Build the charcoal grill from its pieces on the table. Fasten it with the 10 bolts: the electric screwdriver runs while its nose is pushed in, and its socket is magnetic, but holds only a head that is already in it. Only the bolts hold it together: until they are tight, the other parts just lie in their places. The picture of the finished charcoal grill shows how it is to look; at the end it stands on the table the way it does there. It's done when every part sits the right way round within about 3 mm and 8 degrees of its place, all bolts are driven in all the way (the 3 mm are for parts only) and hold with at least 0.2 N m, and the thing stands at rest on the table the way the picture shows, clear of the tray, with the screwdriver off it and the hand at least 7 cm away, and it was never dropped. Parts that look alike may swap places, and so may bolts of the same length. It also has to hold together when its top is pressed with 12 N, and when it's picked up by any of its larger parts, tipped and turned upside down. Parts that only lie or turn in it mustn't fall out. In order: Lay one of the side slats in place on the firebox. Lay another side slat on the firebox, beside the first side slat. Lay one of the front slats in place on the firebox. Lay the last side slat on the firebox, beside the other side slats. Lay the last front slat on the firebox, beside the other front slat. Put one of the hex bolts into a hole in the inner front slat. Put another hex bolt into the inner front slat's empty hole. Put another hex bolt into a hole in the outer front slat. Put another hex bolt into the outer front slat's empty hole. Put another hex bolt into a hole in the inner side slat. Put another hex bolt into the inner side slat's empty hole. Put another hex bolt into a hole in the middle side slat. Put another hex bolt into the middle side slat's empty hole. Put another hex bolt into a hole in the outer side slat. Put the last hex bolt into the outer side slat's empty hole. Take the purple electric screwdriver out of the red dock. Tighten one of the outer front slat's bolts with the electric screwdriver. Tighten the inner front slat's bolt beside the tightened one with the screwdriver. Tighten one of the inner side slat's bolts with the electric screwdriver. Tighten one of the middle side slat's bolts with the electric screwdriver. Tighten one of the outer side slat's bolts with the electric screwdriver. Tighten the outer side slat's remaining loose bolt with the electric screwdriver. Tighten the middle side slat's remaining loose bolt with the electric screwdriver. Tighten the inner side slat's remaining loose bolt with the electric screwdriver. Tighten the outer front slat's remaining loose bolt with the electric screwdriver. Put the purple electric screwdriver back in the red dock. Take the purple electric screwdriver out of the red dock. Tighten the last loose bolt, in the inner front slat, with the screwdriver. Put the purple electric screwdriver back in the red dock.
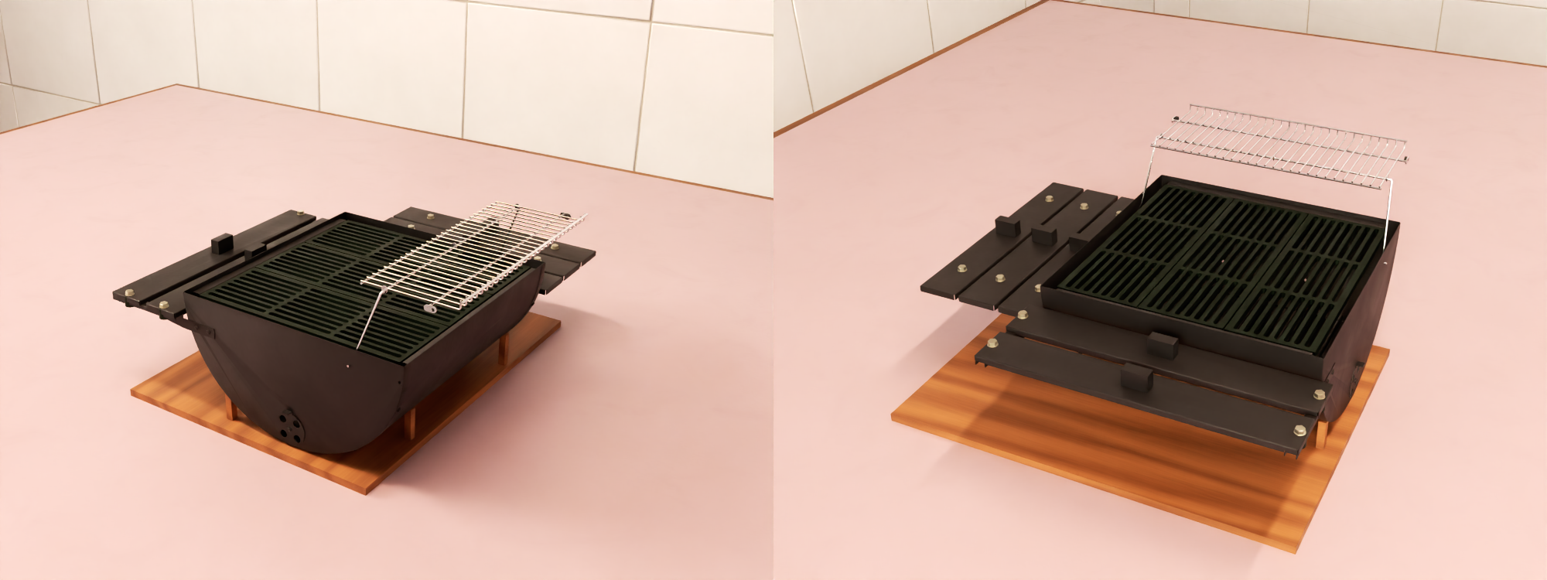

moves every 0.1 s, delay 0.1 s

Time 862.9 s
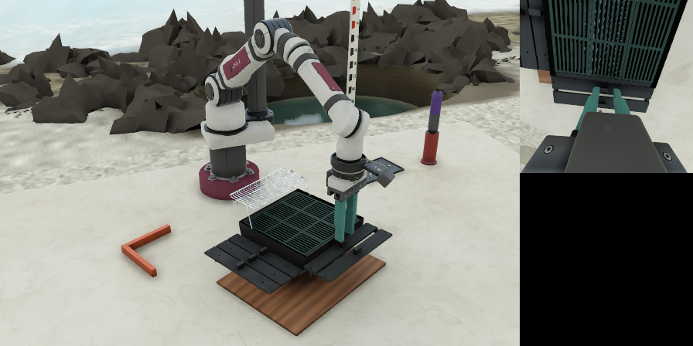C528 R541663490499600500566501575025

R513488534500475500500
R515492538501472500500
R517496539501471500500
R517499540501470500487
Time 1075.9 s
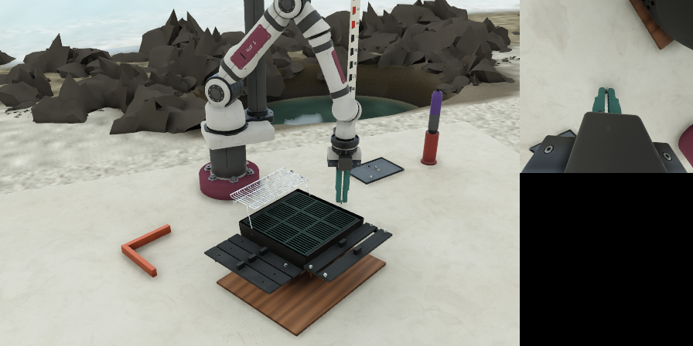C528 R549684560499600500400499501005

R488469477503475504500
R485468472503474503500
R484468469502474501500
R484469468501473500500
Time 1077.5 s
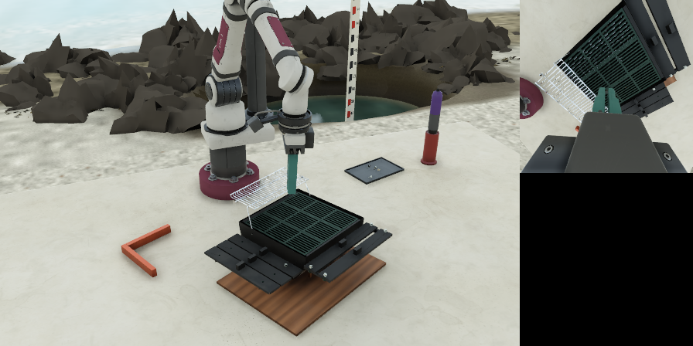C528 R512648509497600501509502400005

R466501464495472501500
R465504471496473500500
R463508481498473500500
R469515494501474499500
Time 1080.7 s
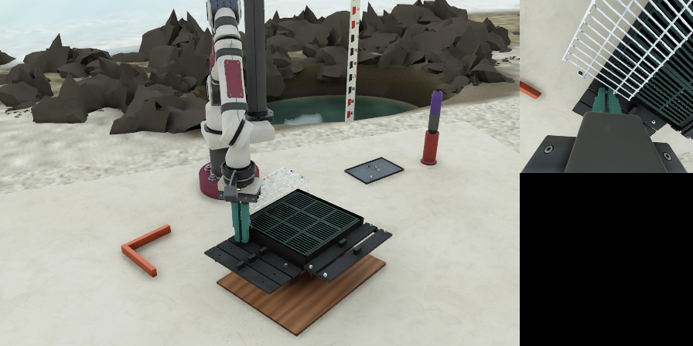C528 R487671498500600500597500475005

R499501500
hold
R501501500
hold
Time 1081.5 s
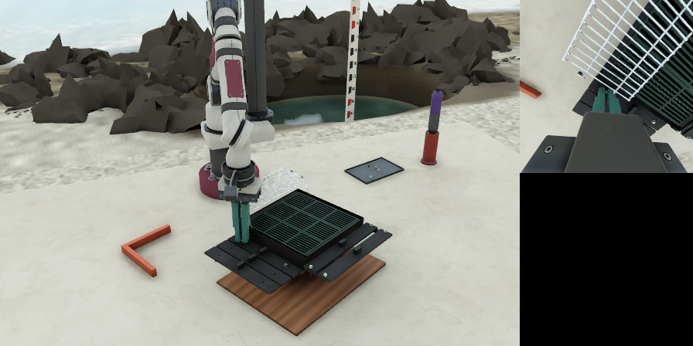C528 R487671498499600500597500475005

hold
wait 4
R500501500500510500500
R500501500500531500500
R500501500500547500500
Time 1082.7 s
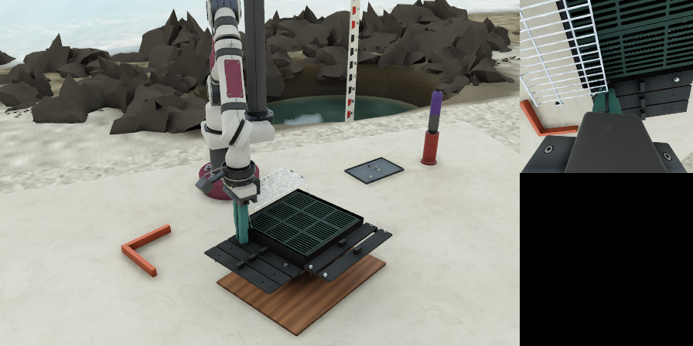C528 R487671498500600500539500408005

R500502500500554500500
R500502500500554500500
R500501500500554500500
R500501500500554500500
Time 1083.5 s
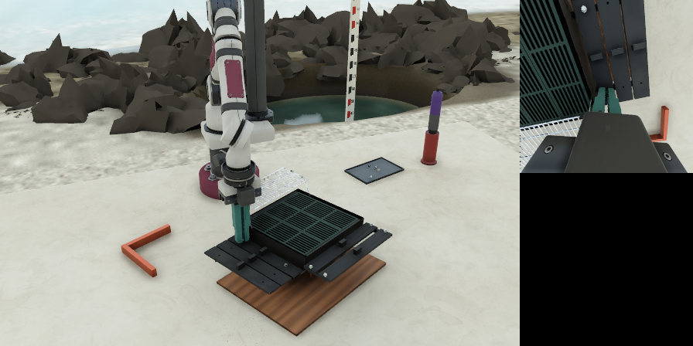C528 R487671498500600500406500465005

R500501500499554500500
R500501500499554500500
R500501500500554499500
R500501500500554499500
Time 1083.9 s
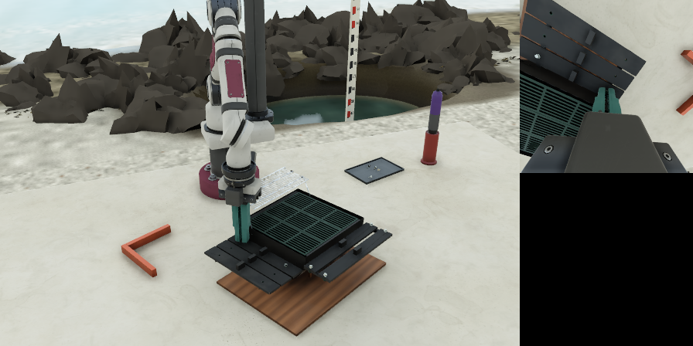C528 R487671498500600500410500544005

R500501500500554500500
R500501499500554500500
R500501499500554500500
R500501499499554500500
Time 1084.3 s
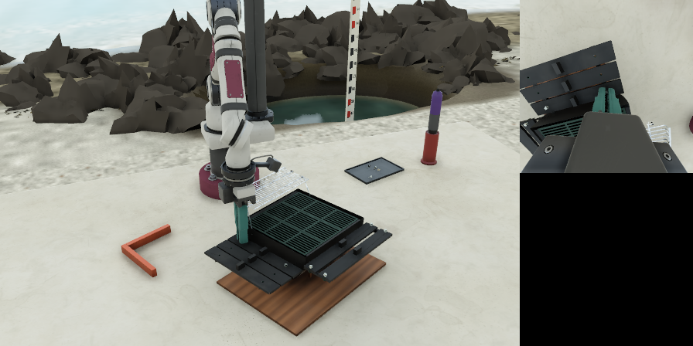C528 R487671498500600500471500596005

R500501499499554500500
R500501499500554500500
R500501499500554500500
R500501500499544500500
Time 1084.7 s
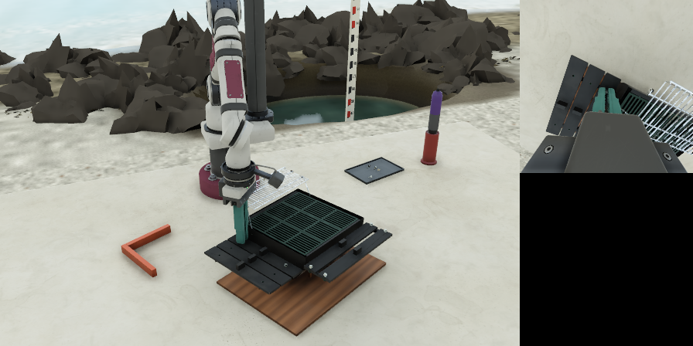C528 R487671498500600501549500587005

R500499500499523500500
R500498500
hold
hold
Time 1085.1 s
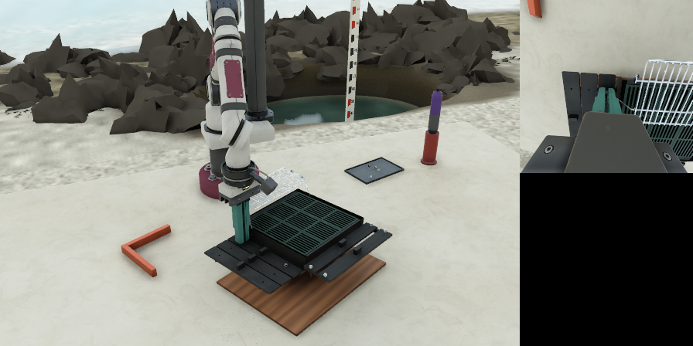C528 R487671498500600500573500569005

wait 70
R500498500500500500514
R500498500500500500505
hold
hold
R500497500500502499500
R500491501500505497500
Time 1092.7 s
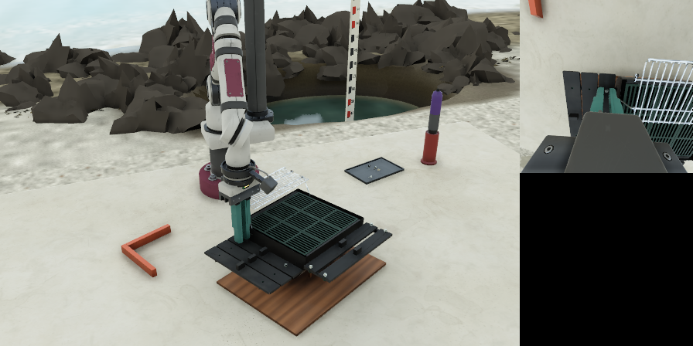C528 R487670498500600500573500569009

R500486500500511494500
R500485499499518489500
R500483497498523484500
R501478494497526481500
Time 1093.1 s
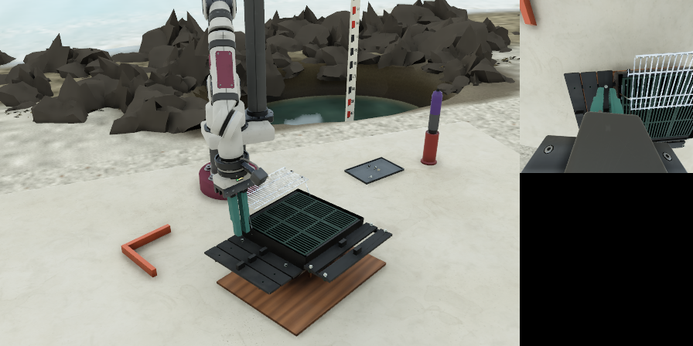C528 R487665498509600498583493556009

R505471494495521481500
R510465497491510482500
R518468504489495488500
R526479514489479496500
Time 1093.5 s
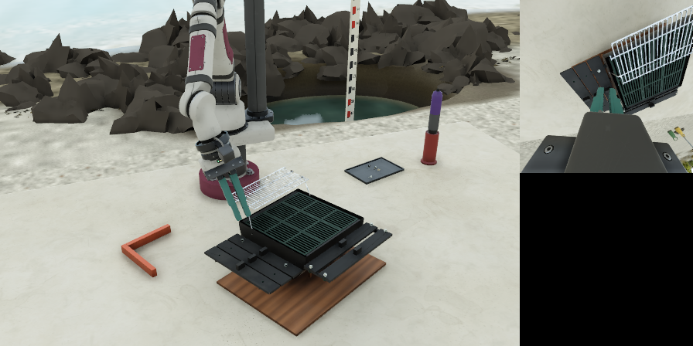C528 R489653496534592483591472532009

R531488522490469501500
R532493526491465504500
R532497527492464505505
R532499527493464505500
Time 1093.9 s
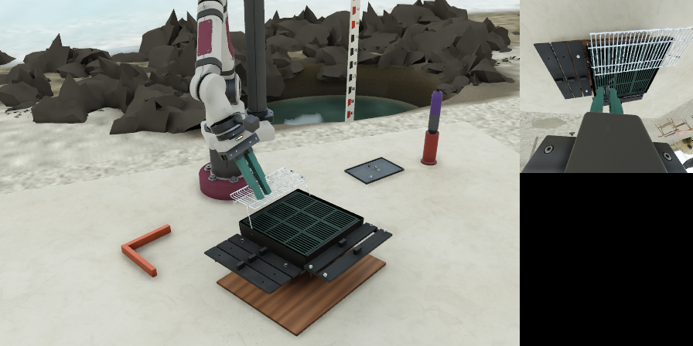C528 R502646504542590484570479568009

R532499528493464505500
R530499529494465504497
R528500530495465504500
R526502531495465504500
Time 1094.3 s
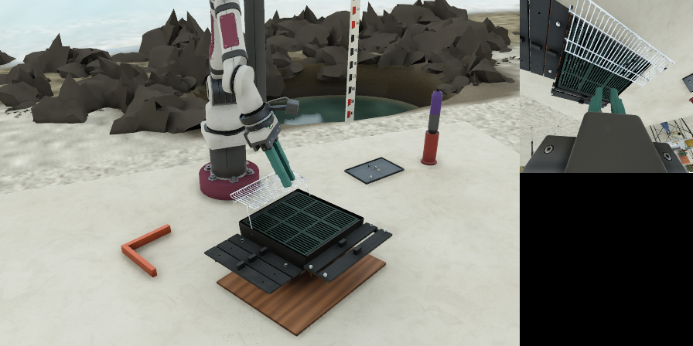C528 R515645516540592495528493596014

R525503533495464504500
R524505534496464503500
R523507534497465504500
R523508534497466504500
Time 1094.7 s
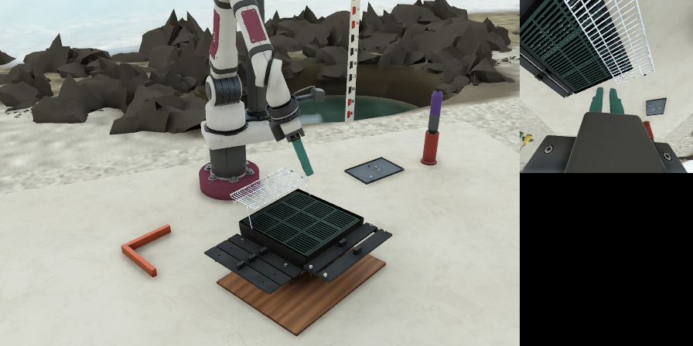C528 R526646530533594507476501597011

R523511534497466504500
R522514534498467505500
R522515535499469505500
R523517535499472505500
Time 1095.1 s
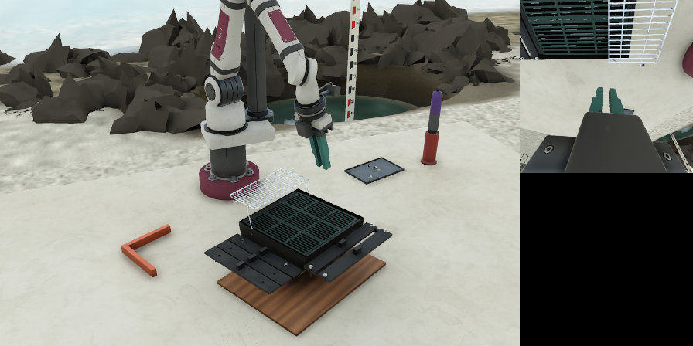C528 R536651544520597516433502574011

R523519535499476506500
R524521536499481506500
R524523537500487505500
R521524538500493505500
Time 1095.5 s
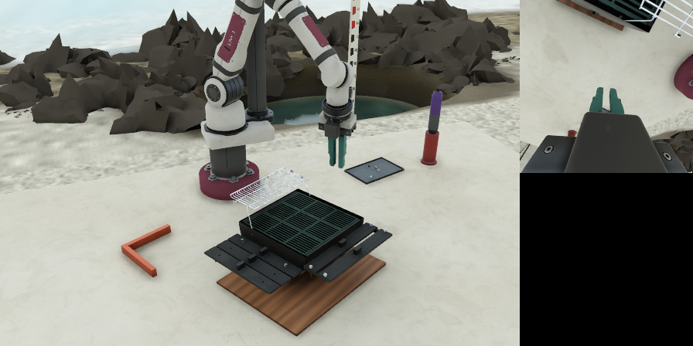C528 R546659560504598518411496546011

R520524538500498505500
R521525539499502505500
R522525540498506505500
R521523540498509504500
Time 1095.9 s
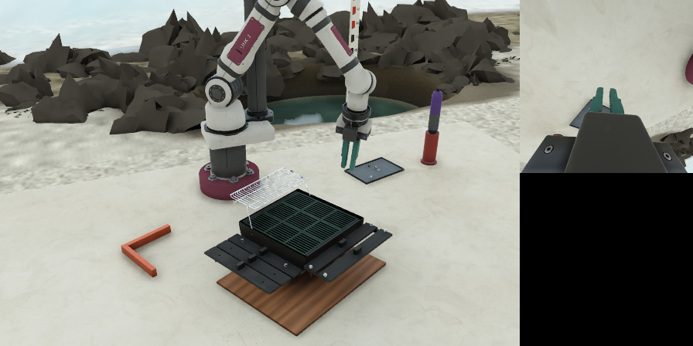C528 R556669576495598517410488542011

R521521541497511502500
R522519542497512500500
R523516542496512498500
R524513542496512497500
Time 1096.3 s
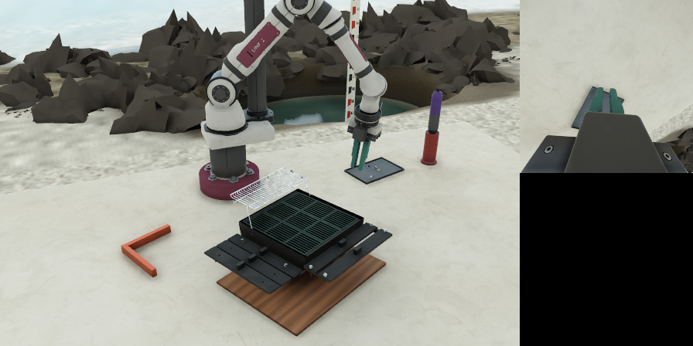C528 R565678594492599513419486557011

R521510539496511496500
R516509535496511496500
R511508527495512496500
R508508518495512497500
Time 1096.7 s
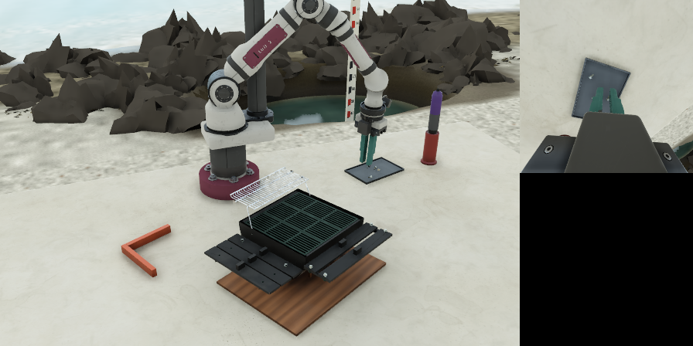C528 R574683610497600507430494571011

R505508510496509498500
R502509504497506499500
R501507501
hold
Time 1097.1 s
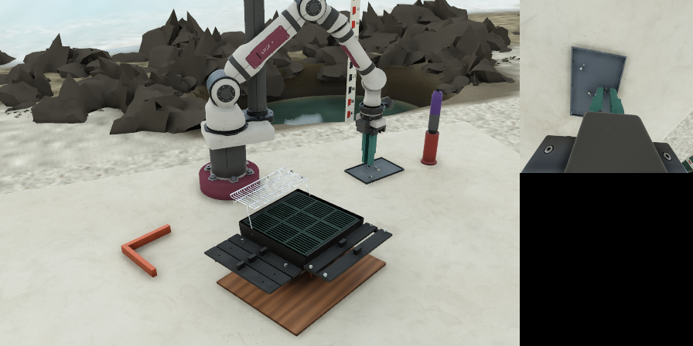C528 R576687615500600500441500580011

R500501500500500500500
hold
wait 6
R500502500
R499505500
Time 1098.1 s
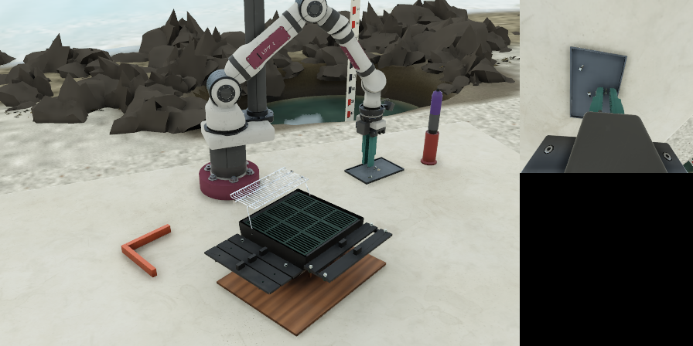C528 R576688615500600500441501581011

R500506501
R500505501
R500503500
R500502499
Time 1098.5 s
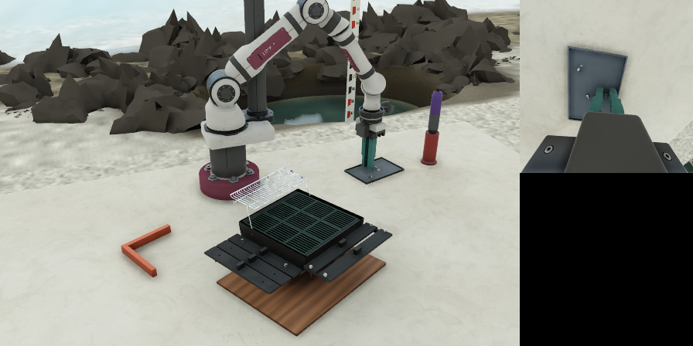C528 R576690616500600500441501581011

hold
hold
R500500500500500500497
hold
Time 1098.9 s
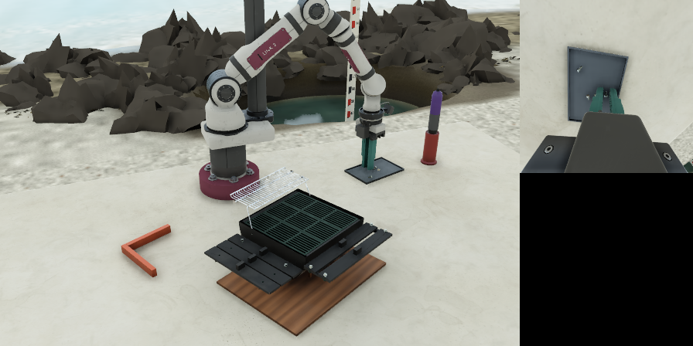C528 R576690615500600500441501581011

hold
R500500500500500500497
hold
hold
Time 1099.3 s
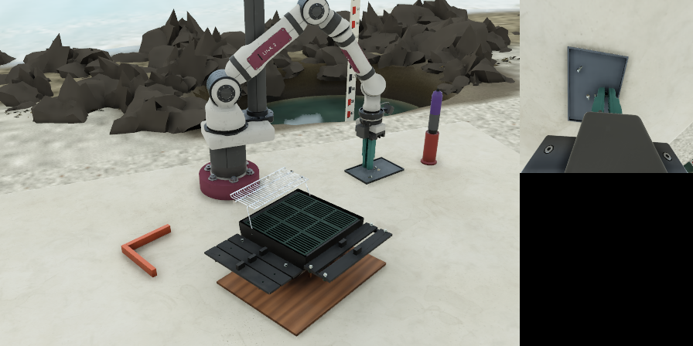C528 R576690615500600500441501581006

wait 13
R499495499500499500500
R498490498500497500500
R496490495500491500500
R493493492500486500500
R493499491500485500500
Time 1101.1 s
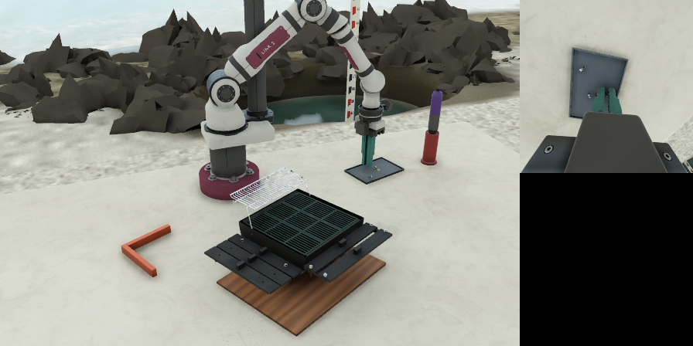C528 R575687614501600500436501577006

R494504492500487501500
R496507494500492501500
R498508497499497500500
R499507499499499500500
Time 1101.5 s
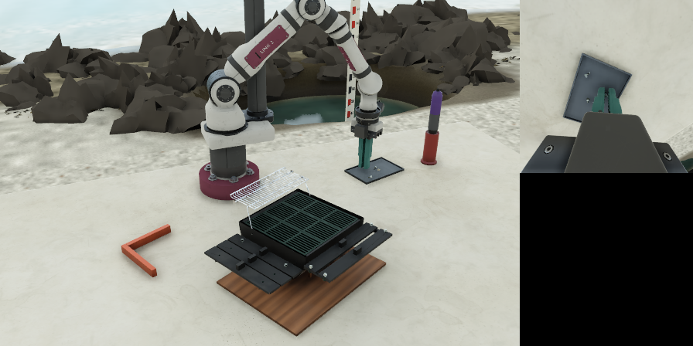C528 R572688611500600500423500563006

R500504500
R501502500
hold
R500501500
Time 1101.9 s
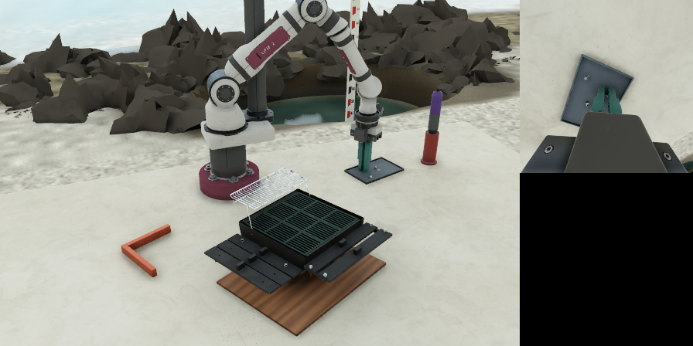C528 R572690611500600499422501563006

hold
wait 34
R500501500500500500506
hold
hold
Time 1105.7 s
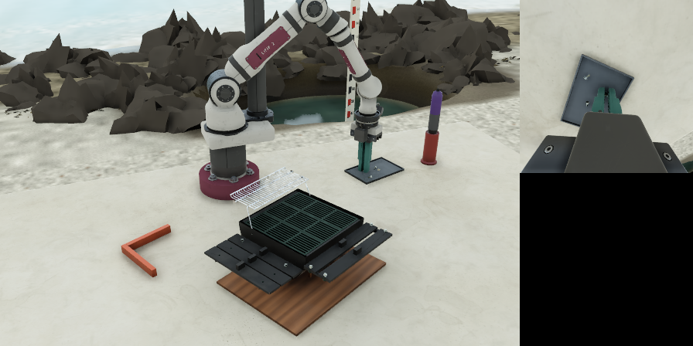C528 R572690611501600499422501563011

hold
R500496501
R501487502499499501500
R506482503497498502500
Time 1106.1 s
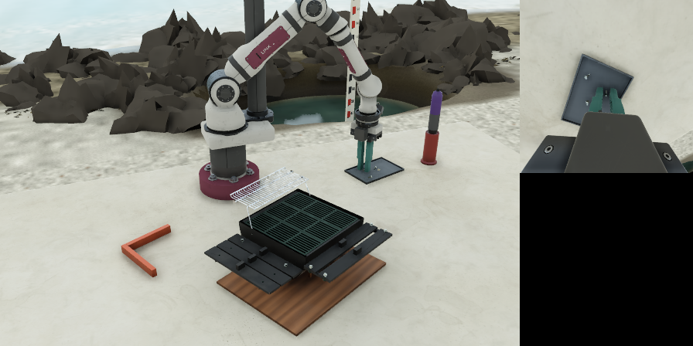C528 R572689611500600499422501563012

R512483504494497504500
R515488505492496506500
R516493506492496506500
R514499506493496505500
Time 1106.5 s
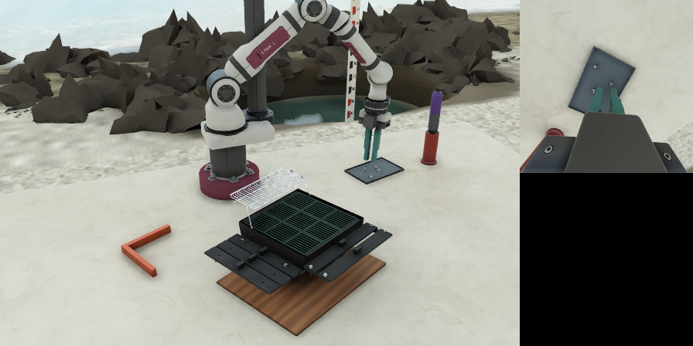C528 R578682613494599490419501558012

R512504505494496504500
R509508503495497503500
R506513502
R503512501499499500500
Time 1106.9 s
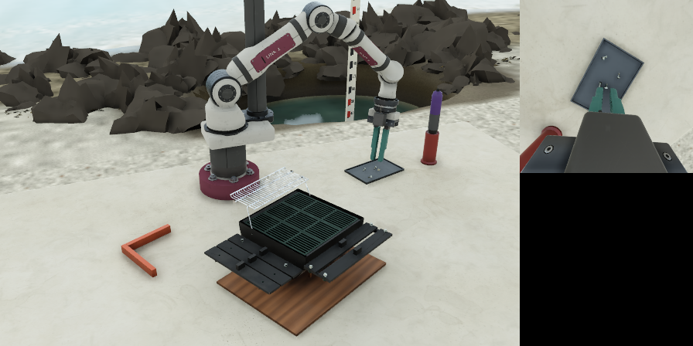C528 R582685615488597481416500554012

R501506500
R500501500
hold
R500500500
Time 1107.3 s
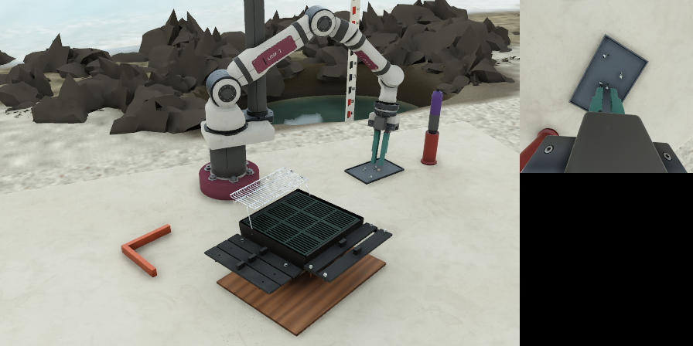C528 R583687615488597480416501554012

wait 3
R499502500
R499505500
R499506501
R499505501
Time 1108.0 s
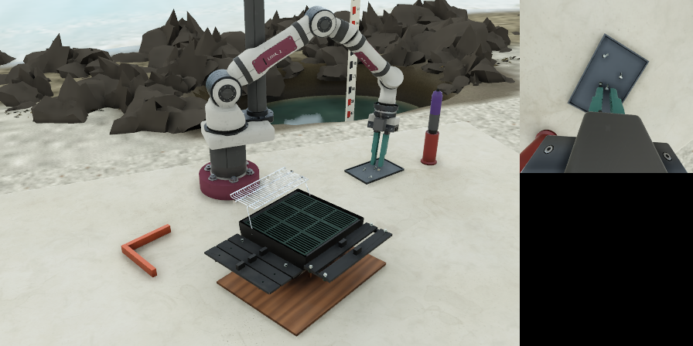C528 R582689615489597480416501554012

R500504500
hold
R500501500500501500500
R500501500500501500495
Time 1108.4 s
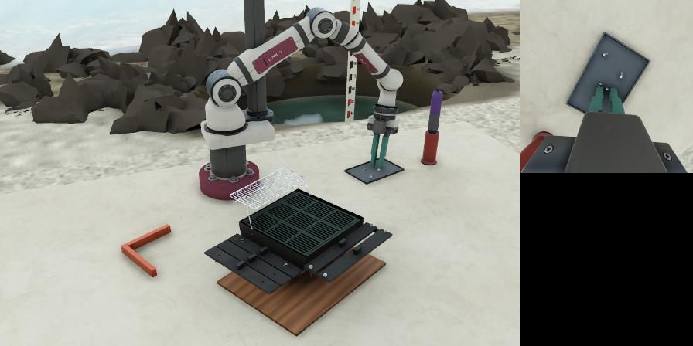C528 R582690615489597480416501554012

hold
R500501500500500500495
R500501499500500500497
hold
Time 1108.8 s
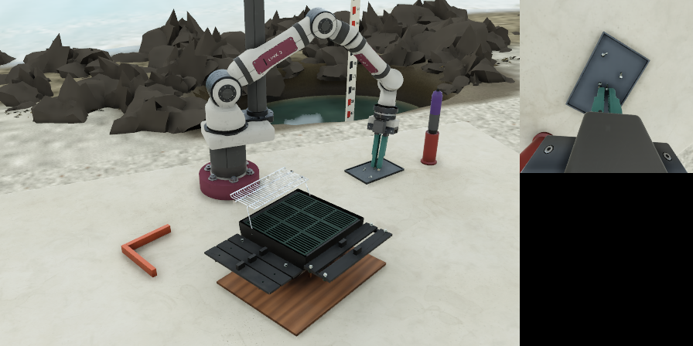C528 R582690615488597481416501555007

hold
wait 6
R500501500500500500506
hold
R501500500
